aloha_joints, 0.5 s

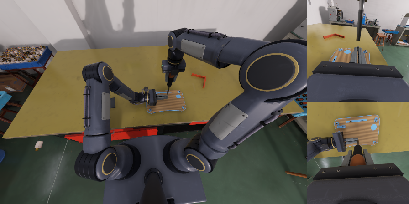R joints -36 21 -21 93 -13 73 20, 442 -140 277, 0 0 -100, 0 -100 0, 34. L joints -11 68 -4 100 95 67 14, 439 -131 102, 1 -100 -9, -100 -1 1, 3. Torso joints 479. Base. Camera 41 -6 717, 51 -4 -86, -9 -100 0
[-0.190, 1.185, -0.062, 1.745, 1.650, 1.164, 0.238, 0.02, -0.630, 0.367, -0.369, 1.623, -0.218, 1.274, 0.354, 0.31, 0.479, 0.000, 0.000, 0.000]

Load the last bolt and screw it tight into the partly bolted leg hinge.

[-0.190, 1.185, -0.062, 1.745, 1.650, 1.164, 0.237, 0.05, -0.623, 0.372, -0.369, 1.657, -0.220, 1.234, 0.357, 0.22, 0.479, 0.000, 0.000, 0.000]
